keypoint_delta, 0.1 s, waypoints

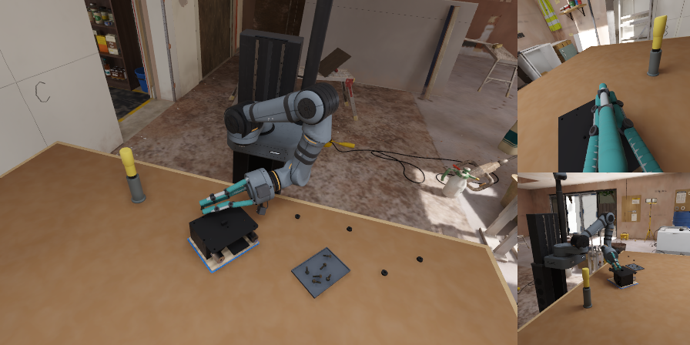R -110 579 549, -91 18 -37, -41 -46 79, 14. Base. Camera 704, 5 63 78, 100 -8 0

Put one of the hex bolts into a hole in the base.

R499507501498497505503502497 B500500500
